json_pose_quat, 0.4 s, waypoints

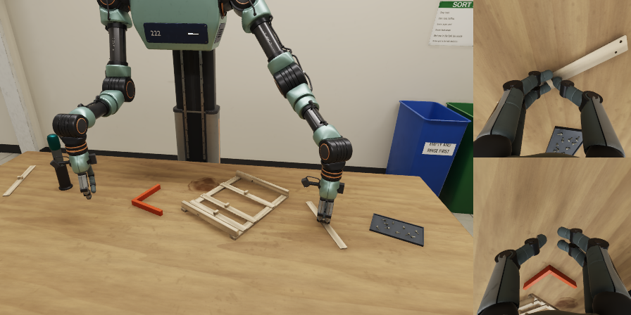R 458 -227 70, -3 1 -100, -90 -43 2, 16, tips 0 -17 145, 12 16 147, -12 16 147. L 424 543 23, 0 0 -100, -97 23 0, 0, tips 0 9 145, 12 -7 146, -12 -8 147. Base. Camera 1240 361 605, -90 -11 -43, -13 99 1
{"right": {"position": [0.458, -0.227, 0.070], "rotation": [0.003, 0.845, -0.534, -0.017], "gripper": 0.016, "thumb": [0.000, -0.017, 0.145], "index": [0.012, 0.016, 0.147], "middle": [-0.012, 0.016, 0.147]}, "left": {"position": [0.424, 0.543, 0.023], "rotation": [0.001, 0.622, -0.783, 0.002], "gripper": 0.000, "thumb": [0.000, 0.009, 0.145], "index": [0.012, -0.007, 0.146], "middle": [-0.012, -0.008, 0.147]}, "base": [0.000, 0.000, 0.000]}

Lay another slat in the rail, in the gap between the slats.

{"right": {"position": [0.458, -0.227, 0.069], "gripper": 0.017, "thumb": [0.000, -0.018, 0.145]}, "left": {"position": [0.424, 0.541, 0.061], "thumb": [0.000, 0.004, 0.143], "index": [0.012, -0.005, 0.146], "middle": [-0.012, -0.004, 0.145]}}
